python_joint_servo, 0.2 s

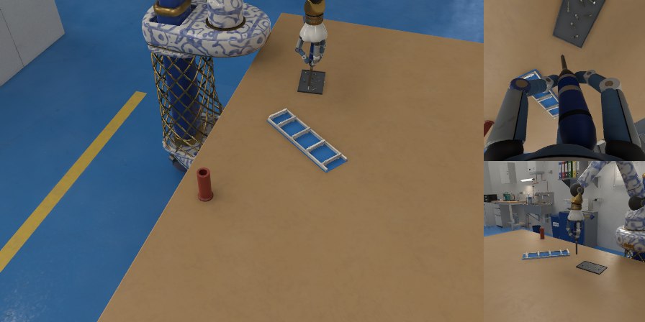R joints 28 23 3 113 -1 40 -24, 453 -181 168, 6 -1 -100, 100 -1 6, 18, tips 0 -16 144, 22 13 146, -8 5 145. Torso joints 534. Base. Camera 679 -1568 1056, -24 67 -71, 95 33 -1
arm.servo_j([0.486, 0.410, 0.054, 1.974, -0.013, 0.693, -0.419])
arm.gripper.move(0.018)
arm.move_thumb(0.000, -0.016, 0.144)
arm.move_index(0.022, 0.013, 0.146)
arm.move_middle(-0.008, 0.005, 0.145)
torso.move(0.534)
base.move(0.000, 0.000, 0.000)

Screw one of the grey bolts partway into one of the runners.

arm.servo_j([0.570, 0.489, 0.059, 1.830, -0.002, 0.755, -0.543])
arm.gripper.move(0.016)
arm.move_thumb(0.001, 0.010, 0.127)
arm.move_index(-0.014, -0.011, 0.116)
arm.move_middle(0.018, -0.009, 0.125)
